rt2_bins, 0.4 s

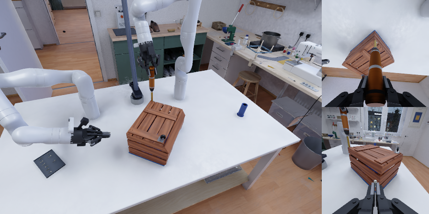R 419 -263 167, 0 94 -34, 100 2 7, 2. L 234 43 369, 47 6 -88, -14 99 0, 31. Camera 1016 -216 807, -71 29 -64, 36 93 3

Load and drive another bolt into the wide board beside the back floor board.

0 130 155 138 159 140 127 250 128 129 128 128 128 128 252
